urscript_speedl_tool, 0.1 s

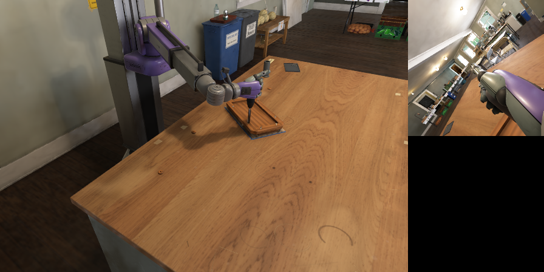R 219 464 1078, 40 2 91, 91 3 -41, 0, tips 65 96 79, 21 33 70, 5 32 73, -11 31 73, -28 42 77. Base. Camera 698, -1 58 82, 100 2 0

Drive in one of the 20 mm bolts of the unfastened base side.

speedl(in_tool([0.069, 0.115, -0.032, 0.00, 0.00, 0.00]), a=5)
rq_move(255)
set_thumb([0.000, 0.000, 0.000])
set_index([0.000, 0.000, 0.000])
set_middle([0.000, 0.000, 0.000])
set_ring([0.000, 0.000, 0.000])
set_little([0.000, 0.000, 0.000])
set_base([0.000, 0.000, 0.00])
